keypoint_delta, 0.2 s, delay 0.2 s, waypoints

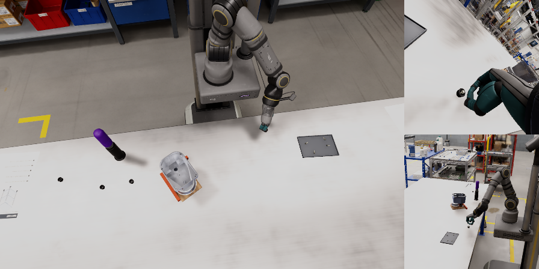R 232 847 468, 0 100 0, -40 0 -92, 0, tips 14 35 90, 16 41 91, 5 37 57. Base. Camera 870, -4 89 46, 100 4 0

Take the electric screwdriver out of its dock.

R496495501501500506498501498t504518487i504484486m500501496 B500501500
